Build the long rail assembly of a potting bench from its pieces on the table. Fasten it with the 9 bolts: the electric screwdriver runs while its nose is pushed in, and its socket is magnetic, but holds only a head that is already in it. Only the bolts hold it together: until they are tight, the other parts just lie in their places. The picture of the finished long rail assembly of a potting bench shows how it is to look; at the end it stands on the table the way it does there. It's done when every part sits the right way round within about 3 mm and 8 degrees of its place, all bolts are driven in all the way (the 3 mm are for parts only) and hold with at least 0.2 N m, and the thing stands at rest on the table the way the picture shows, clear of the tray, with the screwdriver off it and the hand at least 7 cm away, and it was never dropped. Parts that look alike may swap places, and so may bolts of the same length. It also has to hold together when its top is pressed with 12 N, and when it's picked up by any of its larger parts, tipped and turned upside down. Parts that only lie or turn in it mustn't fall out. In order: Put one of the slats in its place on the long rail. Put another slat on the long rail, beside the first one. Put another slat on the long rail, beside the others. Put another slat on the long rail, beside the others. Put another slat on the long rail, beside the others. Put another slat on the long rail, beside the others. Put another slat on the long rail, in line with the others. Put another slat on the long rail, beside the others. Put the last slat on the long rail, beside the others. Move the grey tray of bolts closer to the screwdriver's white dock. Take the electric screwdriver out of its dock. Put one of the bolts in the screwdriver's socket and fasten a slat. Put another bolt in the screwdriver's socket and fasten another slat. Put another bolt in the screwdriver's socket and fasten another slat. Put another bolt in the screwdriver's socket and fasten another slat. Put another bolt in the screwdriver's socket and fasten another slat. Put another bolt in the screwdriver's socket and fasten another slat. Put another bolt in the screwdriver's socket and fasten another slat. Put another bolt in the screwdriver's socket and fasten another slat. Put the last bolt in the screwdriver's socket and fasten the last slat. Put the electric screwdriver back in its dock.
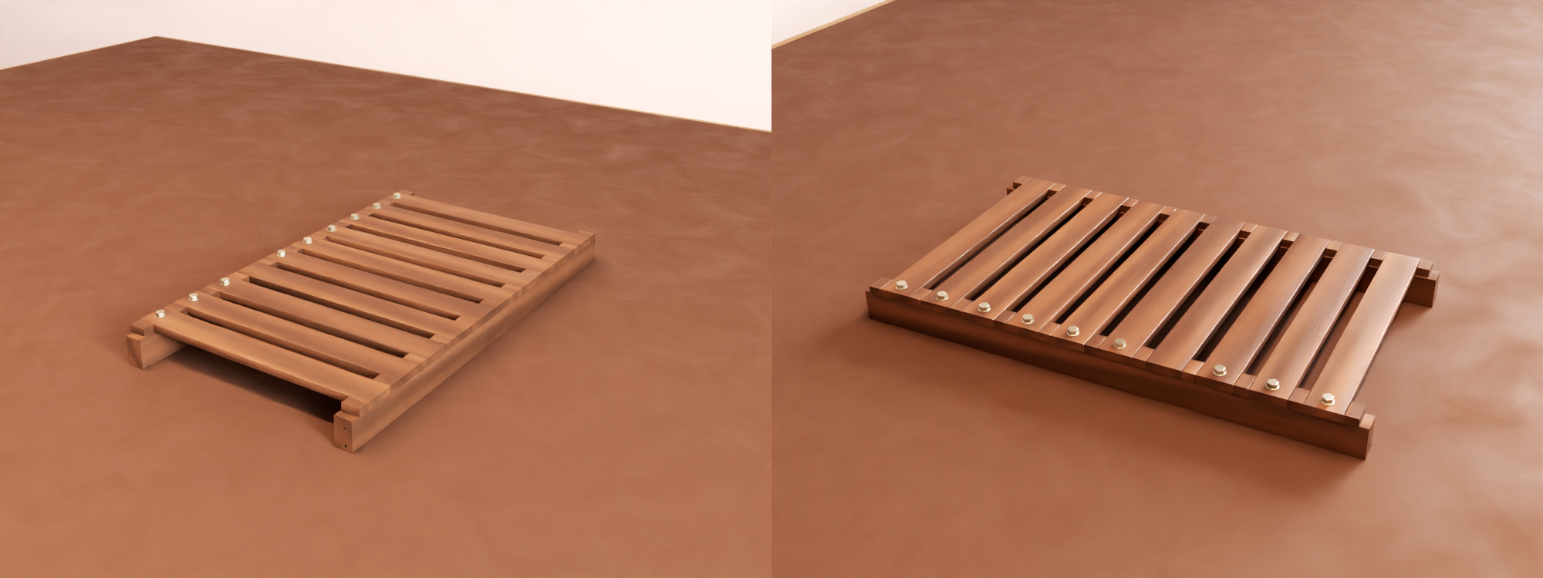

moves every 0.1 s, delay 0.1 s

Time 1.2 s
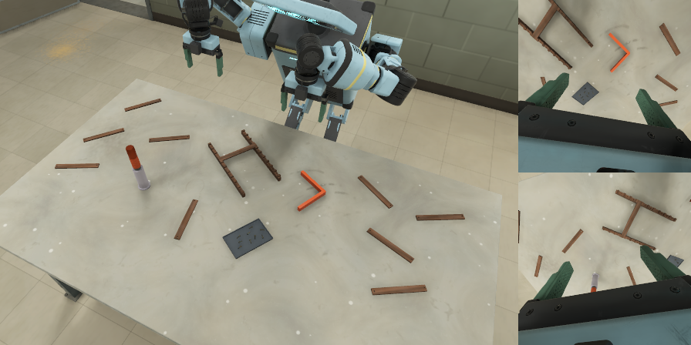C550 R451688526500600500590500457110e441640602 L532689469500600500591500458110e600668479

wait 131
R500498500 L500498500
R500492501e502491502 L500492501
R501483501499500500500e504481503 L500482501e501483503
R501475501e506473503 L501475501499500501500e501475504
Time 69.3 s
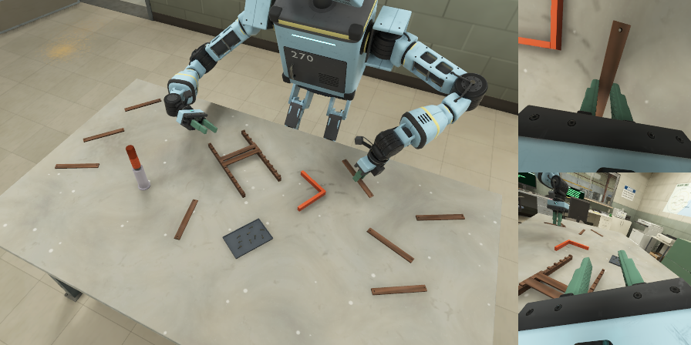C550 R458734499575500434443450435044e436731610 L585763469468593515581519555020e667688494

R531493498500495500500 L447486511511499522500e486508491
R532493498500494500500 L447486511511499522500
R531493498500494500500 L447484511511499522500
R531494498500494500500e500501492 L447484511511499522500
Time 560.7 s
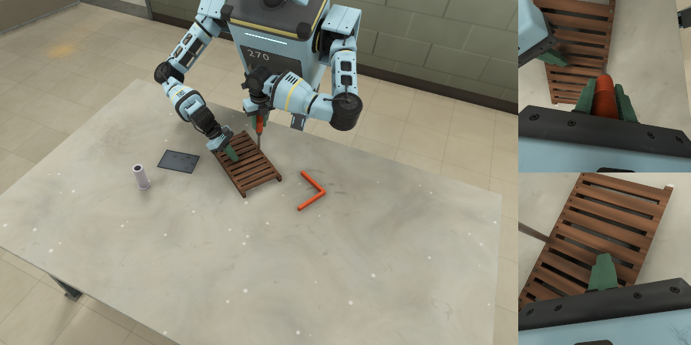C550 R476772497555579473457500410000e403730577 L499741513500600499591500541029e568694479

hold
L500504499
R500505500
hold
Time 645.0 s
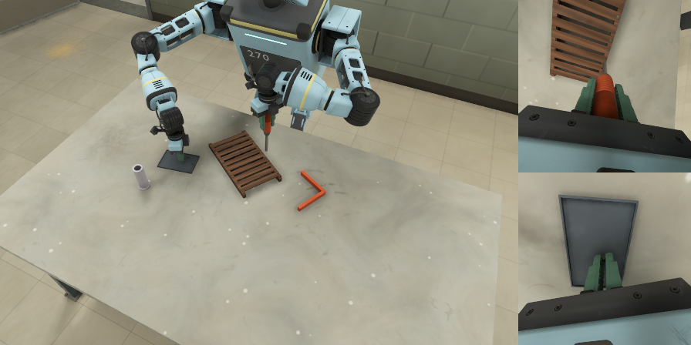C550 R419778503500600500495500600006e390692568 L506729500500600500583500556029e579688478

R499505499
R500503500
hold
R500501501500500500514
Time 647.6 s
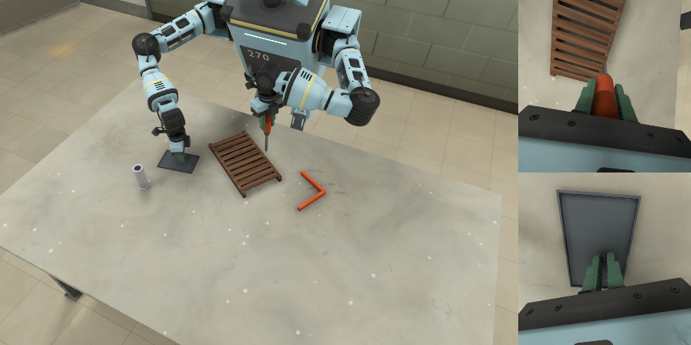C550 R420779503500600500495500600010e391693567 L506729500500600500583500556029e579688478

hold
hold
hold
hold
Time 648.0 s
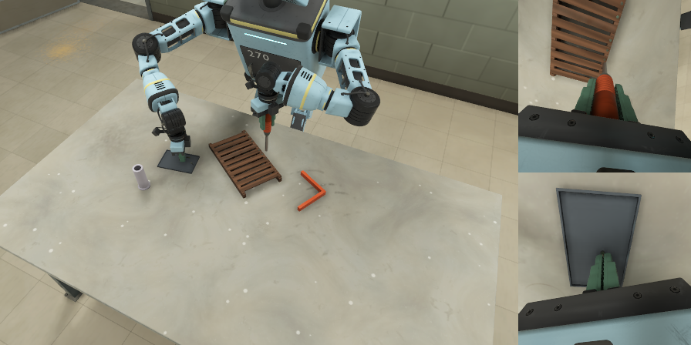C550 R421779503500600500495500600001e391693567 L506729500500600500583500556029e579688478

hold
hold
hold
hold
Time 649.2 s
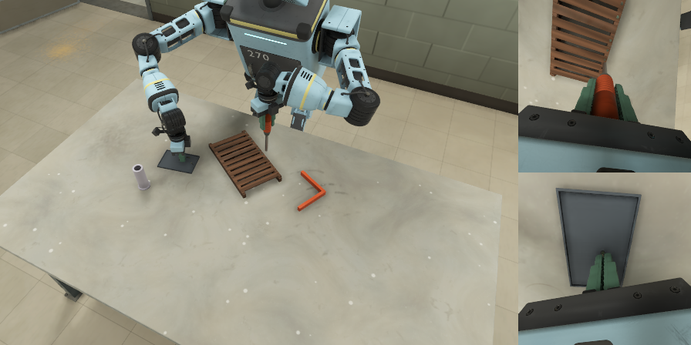C550 R421779503500600500495500600002e391693567 L506729500500600500583500556029e579688478

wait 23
R499498500 L499499498499501501500
R499494500 L498499497499502503500
R501487499500503499500 L497499495500503505500
R504483499501508498500 L496499493500505506500
R507482496501515497500 L494499490499507508500
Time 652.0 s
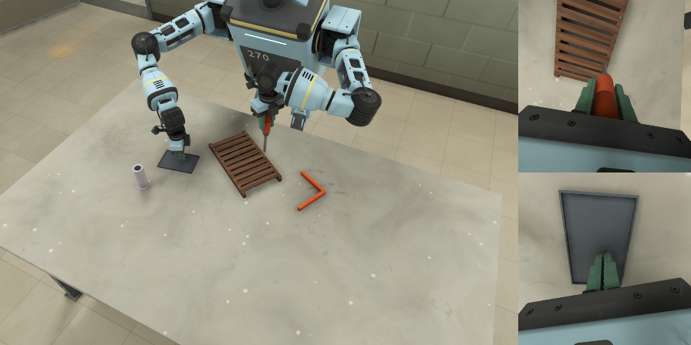C550 R421776503501600500498500600002e390691567 L505729498495600500585505553029e582689479

R509485493501522496500 L493500488499508510500
R512490491502530494500e504498494 L493500488499508511500e518502504
R514495489503535493500 L493499488499508511500
R515496488504538493500 L493499488498508511500
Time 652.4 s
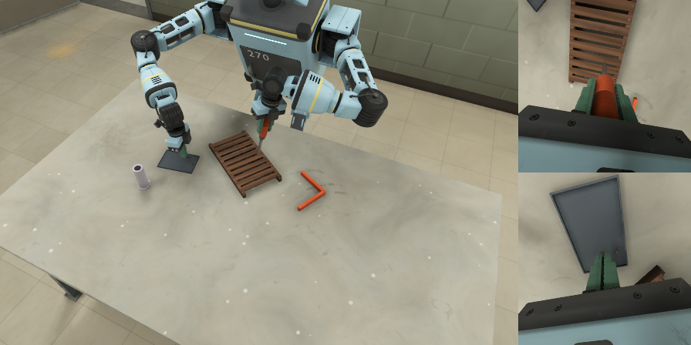C550 R425770500508600501536496593002e391690566 L502729493480598499589519542029e588690480

R516498489505538493500 L493500487498507511500
R516496488506538493500e506502492 L493498487497507510500
R516497488507538493500 L493499487497508510500
R516496488507538493500 L493499487497508511500
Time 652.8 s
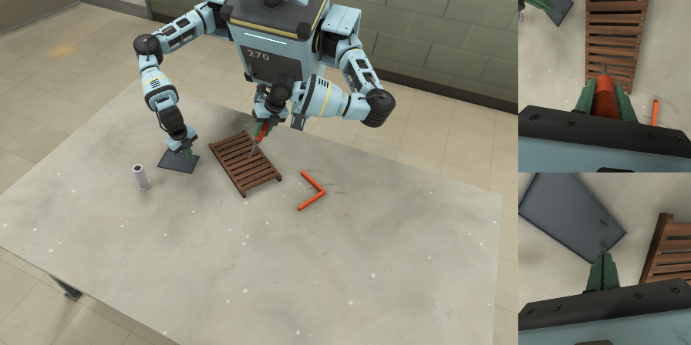C550 R432769495519598501580484558002e394692562 L499729488465594499589534531029e594693482

R516495488508538493500 L493498487497507511500
R515496488510537493500e509501491 L493498488497507511500
R516497488511537492500 L493498488496507511500
R516497488512537492500 L494498488496507510500
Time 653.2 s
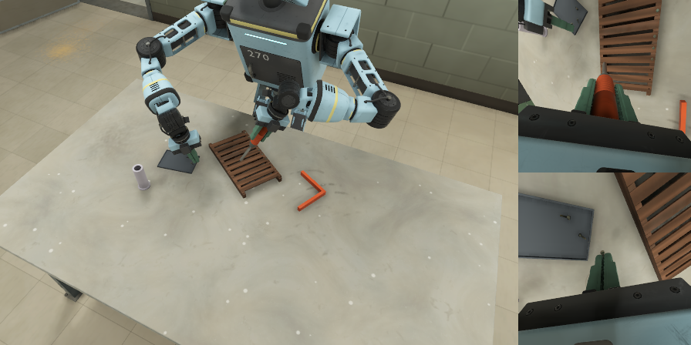C550 R439767489530595501595470504002e398693559 L496729482450586500585549519029e600696484

R516497489513536493500 L494499489496507510500
R515495488514536493500e509500491 L494498488495506511500
R515495488515536493500 L494499488495506511500
R516494487516535493500 L493499490496505509500
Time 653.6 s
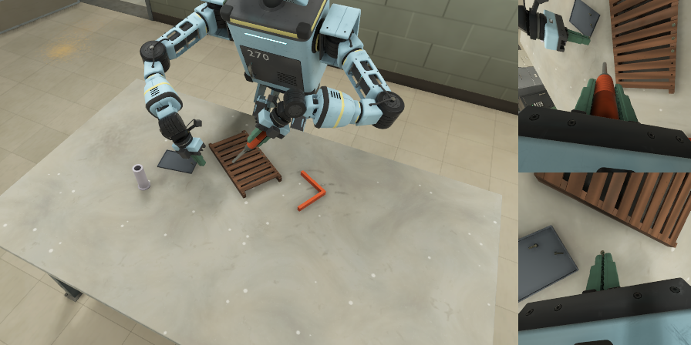C550 R445766485539592500582466454002e401694556 L493729477439579500579561508029e603698486

R516495488517534492500 L493500493497504507500
R515495488517534492500e511500491 L494502495498503505500
R514496489518534493500 L494504496498502503500
R513496489517530494500 L494505498499501502500
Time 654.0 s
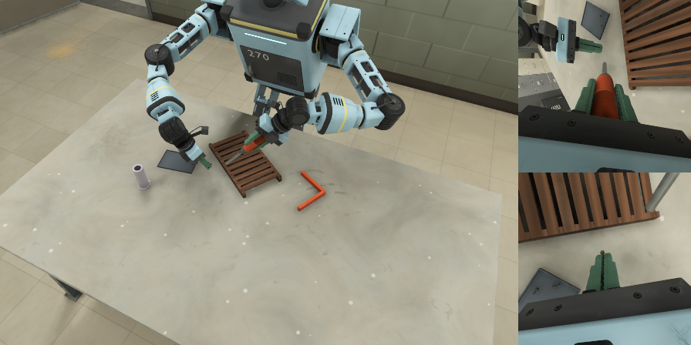C550 R453763479550587500536479409002e407695551 L490729473430571500571570500029e603701487

R512498491516525494500 L495506500
R508498494511519495500 L496504501
R506498496507512497500 L497502501
R503499498504506499500
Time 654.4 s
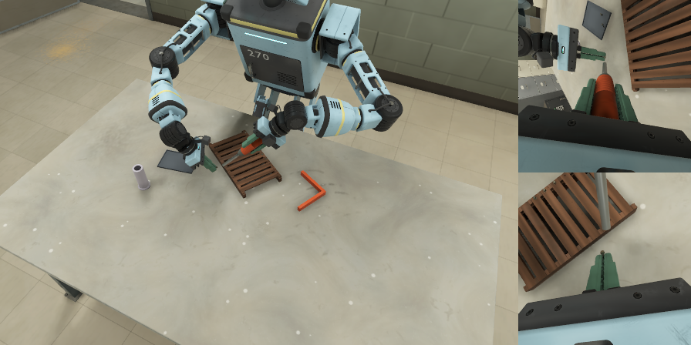C550 R457762476556583499502497400002e410696549 L488731473429571500571571499029e602702487

hold
hold
hold
hold
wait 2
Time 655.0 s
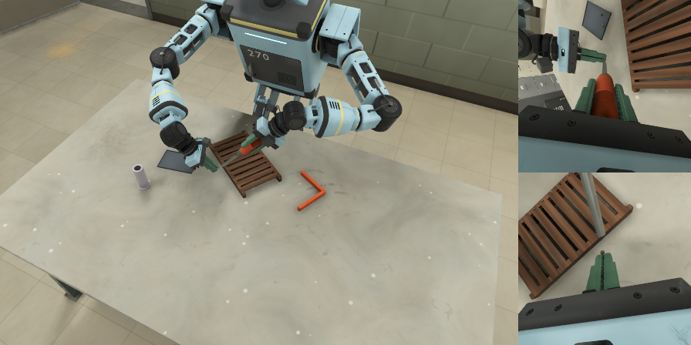C550 R458762475557582499499500400002e411696548 L488732473429571500571571499029e602702487

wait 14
L499500501
L497502501
L494506502
L492508503
L492508503
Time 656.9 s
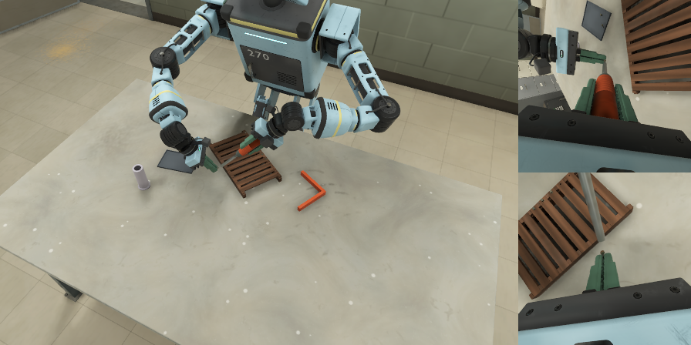C550 R458762475557582499499500400002e411696548 L486734474429571500571571499029e600704487

L493506502
L496504501
L498503501
L499502502
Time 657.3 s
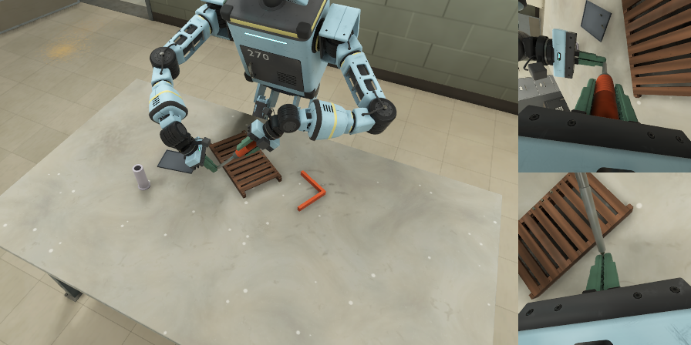C550 R458762475557582499499500400002e411696548 L483736475429571500571571499029e598705486

L499501503
R500499500
R500499500 L501501501
L501501499
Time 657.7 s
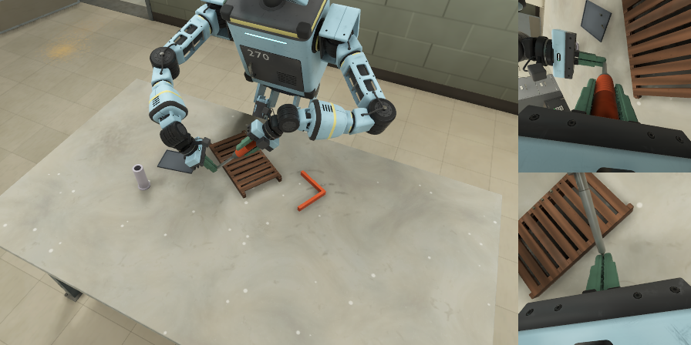C550 R458762475557582499499500400002e411696548 L483736475429570500570571499029e598706487

L501501498
L500500497
hold
L499498498
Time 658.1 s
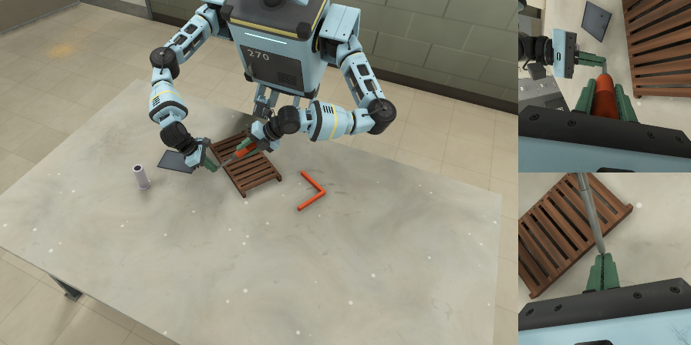C550 R458762475557582499499499400002e411696548 L483737474429570501570571499029e598706487

L498498499
L498498501
L499499502
L500500503
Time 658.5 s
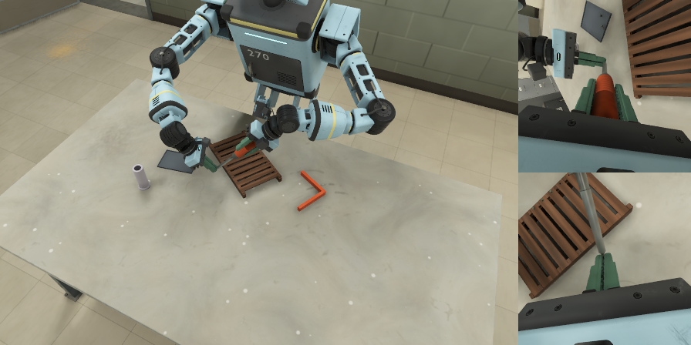C550 R458762475557582499499500400002e411696548 L483736475429571500571571499029e597705486

L501501502
L501502501
L499502500
L497503499
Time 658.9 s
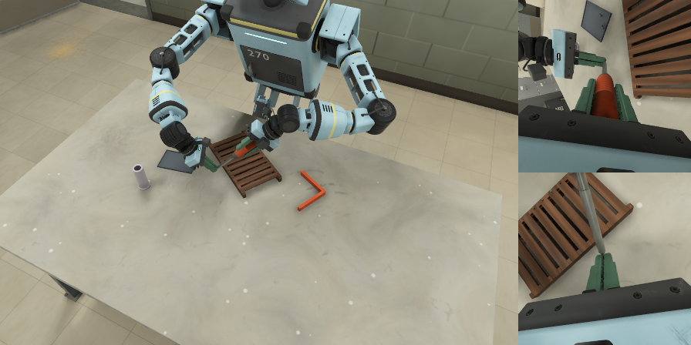C550 R458762475557582499499500400002e411696548 L483736475429570500570571499029e598706487

L495504500
L495504500
L496503501
L498501500
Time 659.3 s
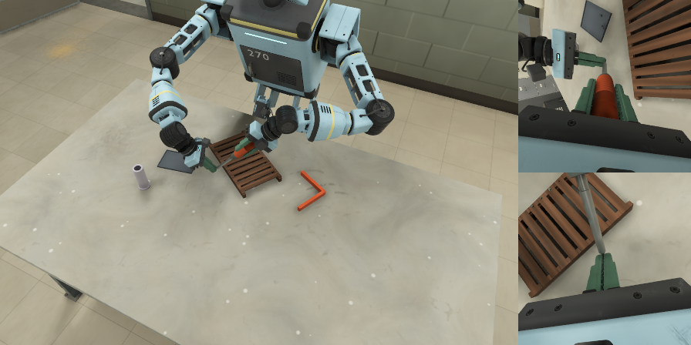C550 R457762475556583499499500400001e410696548 L482737475429571500571571499029e597706486

L501499500
L501498499
hold
hold
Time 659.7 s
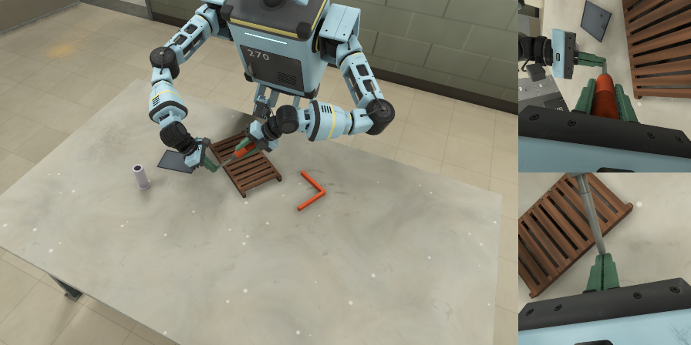C550 R458762475556583499499500400001e411696548 L483737475429571501571571499029e597706486

L499500500
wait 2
L501499500
L502498500
L502498500
hold
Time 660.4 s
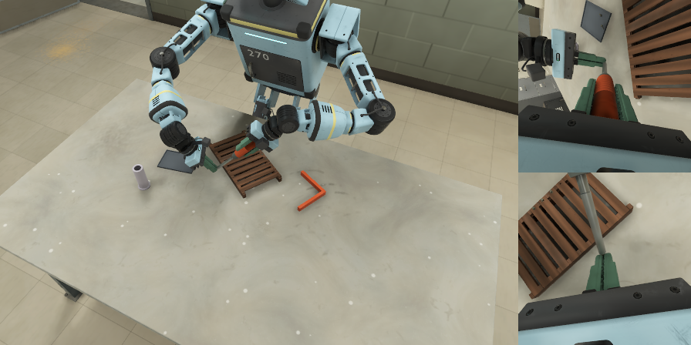C550 R458761475557582499499499400002e411696548 L483737475429571500571571499029e598706486

hold
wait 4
L501499500
hold
hold
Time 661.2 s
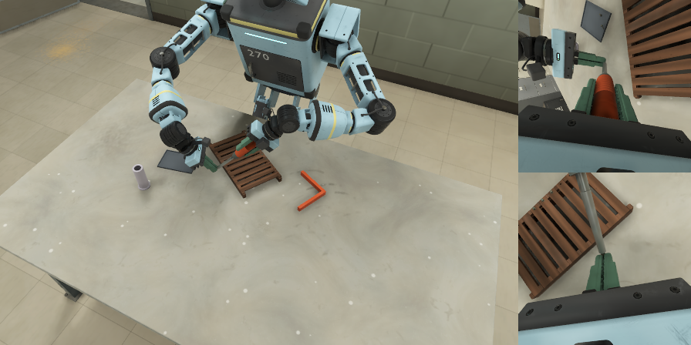C550 R458762475557582499499500400002e411696548 L483736475429571500571571499029e598705487

L500499500
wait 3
L499499500
L498499501
L498500501
L499501501
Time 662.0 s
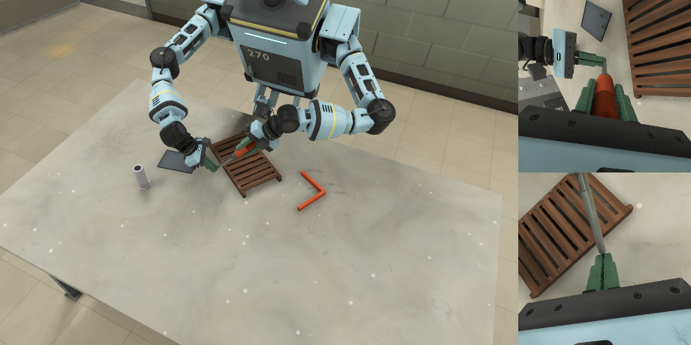C550 R458762475557582499499500400002e411696548 L483736475429571500571571499029e597706486

L500501502
L501501502
L501501501
L501501499
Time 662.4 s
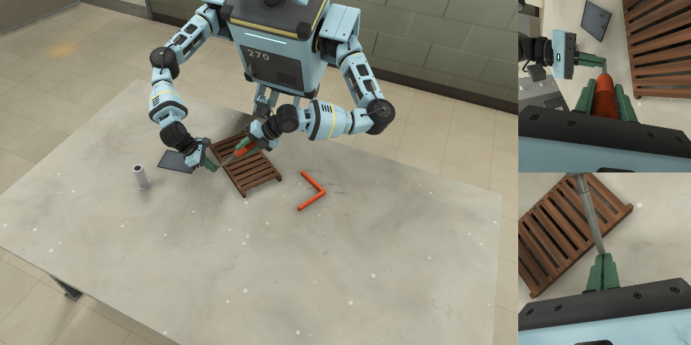C550 R458762475557582499499500400002e411696548 L483737475429570500570571499029e598706487

L500501498
L500500497
L499499497
L498498498
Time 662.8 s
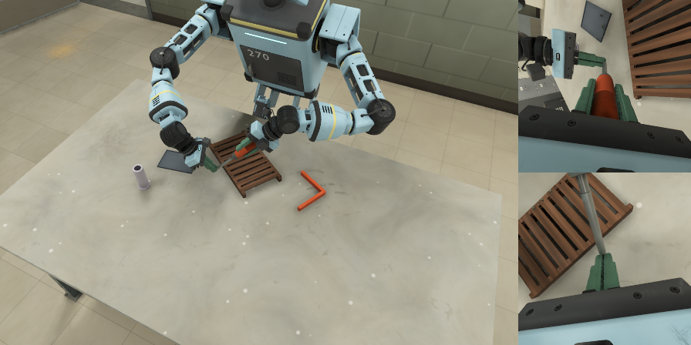C550 R458762475557582499499499400002e411696548 L483737474429570501570571499029e597706486

L498498500
L498498501
L498498503
L499499503
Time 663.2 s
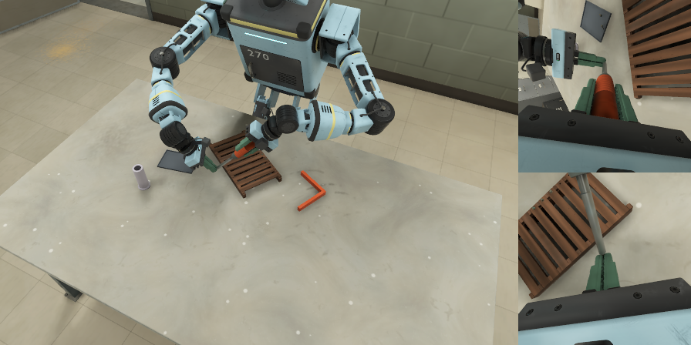C550 R458762475557582499499499400002e411696548 L482736475430571501571570499029e597705486

L500500503
L500501502
L498502500
L496502499
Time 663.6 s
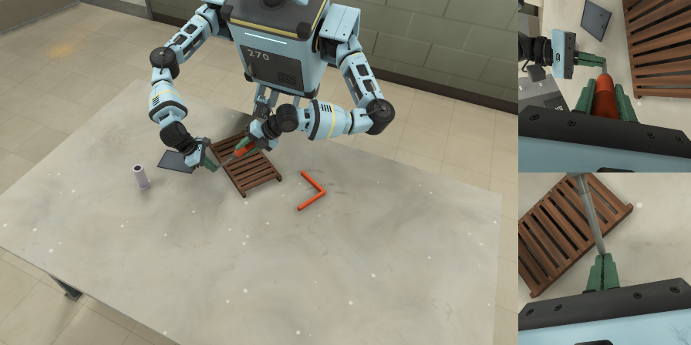C550 R458762475557583499499500400002e411696548 L483737475429571500571571499029e597706486

L494503500e495499498
L495503500
hold
L499500500
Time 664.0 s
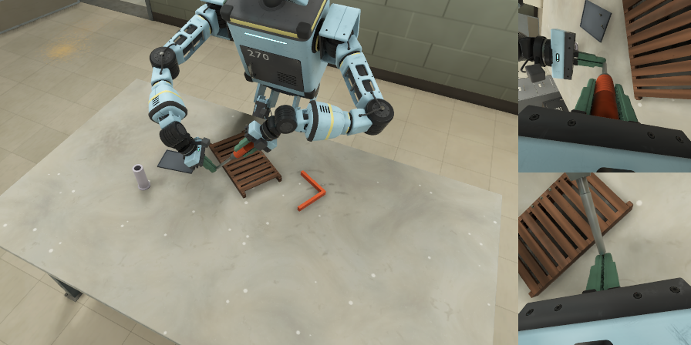C550 R457762475556583499499500400002e410696548 L481737475430571501571570499029e596705486

L501498500
L501498500
hold
hold
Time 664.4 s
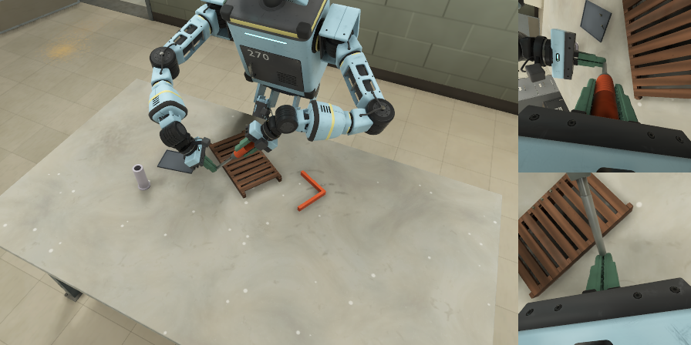C550 R458762475556583499499500400002e410696548 L482737475429571500571571499029e597705486

hold
hold
hold
hold
R501500500500500500516
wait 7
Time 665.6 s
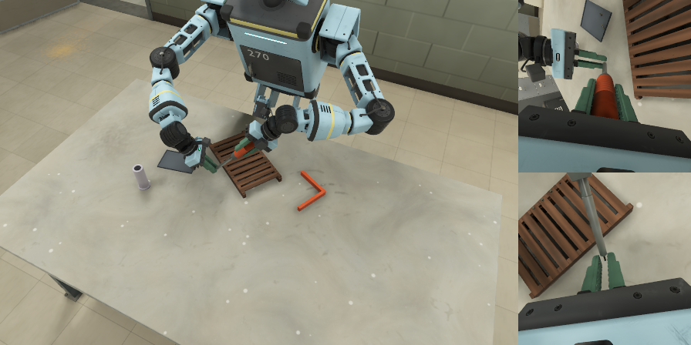C550 R458762475557582499499500400018e411696548 L482737475429571500571571499029e597705486

hold
hold
hold
L501498500
L502497500
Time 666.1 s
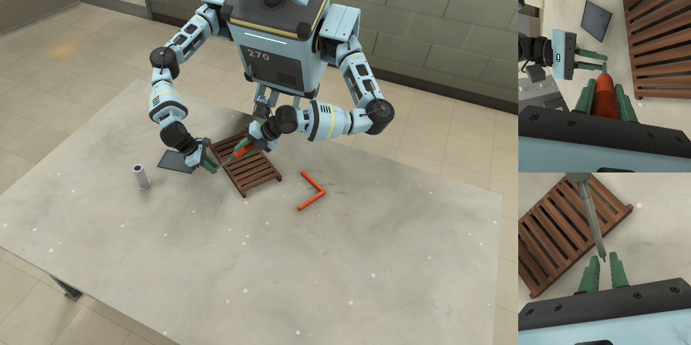C550 R458762475557582499499500400018e411696548 L482737475429571500571571499029e597705486

L505495500
L509492501500500498500
L514490505500500494500
L519490510500500489500
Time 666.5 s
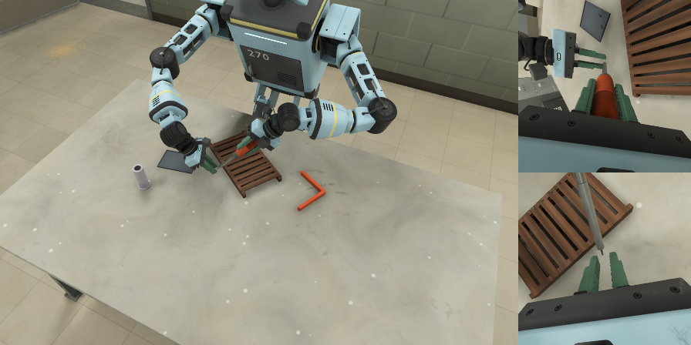C550 R458762475557582499499500400018e411696548 L486734476432573500573568499029e599703486

L524493515500500481500
R501500501 L528494519500500475500
R504500501500502499500 L531495522499500471500
R509501502500504498500 L532496523499500470500
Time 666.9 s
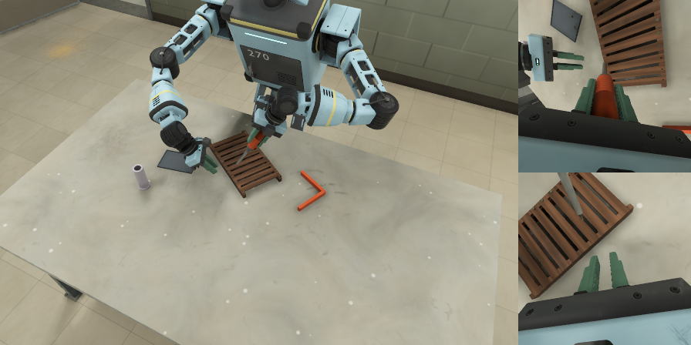C550 R459762475557582498498500400018e410696549 L497731483461592500592539499029e595694482

R519502504499507496500 L529498521500500472500
R528504504498511494482e489503509 L525501518500500476500
R539505506497515491500 L518504513500500483500e484491496
R547506507497518489500 L511505508500500489500
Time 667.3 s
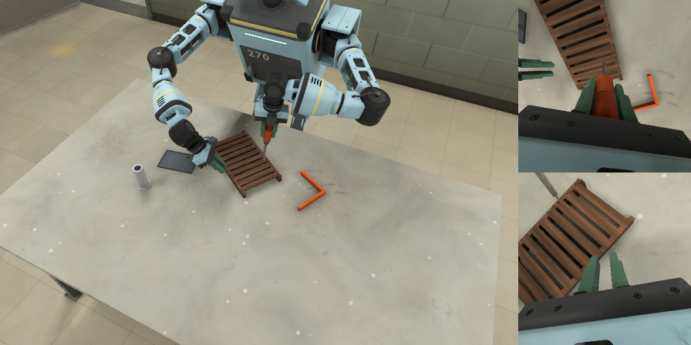C550 R470764477563577487482498402018e406698552 L508732491495600499600505499029e586688480

R547507507497518489500 L506504504
R540509507498516490500 L502503502500500498500
R529510506498511492500 L501501500
R519511505499507495500
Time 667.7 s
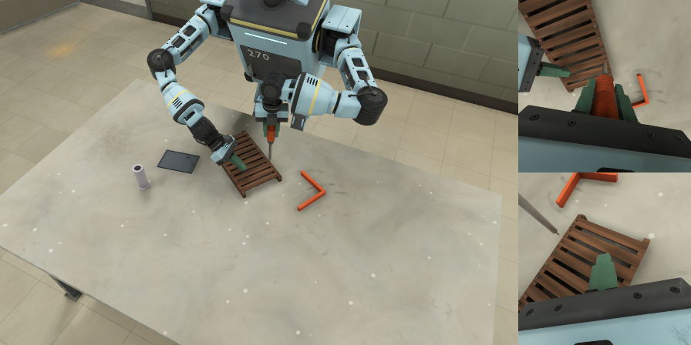C550 R488767480568567470460499408000e406702554 L510733492500600499600500499029e585688479

R510511503499504497500
R503508501
R500505500500500500500
hold
